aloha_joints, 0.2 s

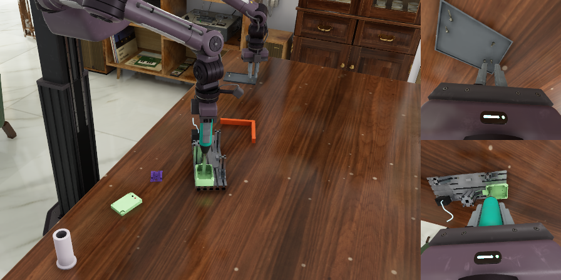R joints 103 30 -126 89 -60 12 -58, 525 -182 172, 0 0 -100, 44 -90 0, 36. L joints 64 56 -97 39 -60 13 20, 463 584 36, 0 0 -100, 85 53 0, 16. Torso joints 800. Base. Camera 901 -1229 873, -27 79 -54, 94 35 4
[1.114, 0.982, -1.700, 0.688, -1.040, 0.218, 0.341, 0.14, 1.796, 0.525, -2.206, 1.545, -1.044, 0.211, -1.015, 0.33, 0.800, 0.000, 0.000, 0.000]

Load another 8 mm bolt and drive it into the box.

[1.138, 0.990, -1.760, 0.709, -1.018, 0.246, 0.135, 0.14, 1.835, 0.542, -2.192, 1.578, -1.076, 0.216, -1.005, 0.24, 0.800, 0.000, 0.000, 0.000]
